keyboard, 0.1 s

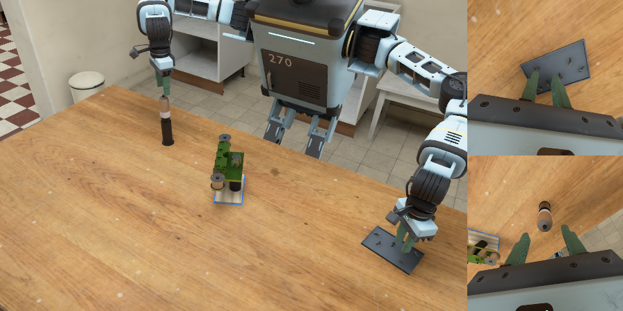R -232 623 1186, 0 100 0, -48 -1 88, 59. L 478 796 653, 0 100 0, -16 0 99, 25. Base. Camera 861, 2 61 79, 100 -3 0

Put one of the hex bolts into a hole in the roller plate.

L> f2 s3 e8
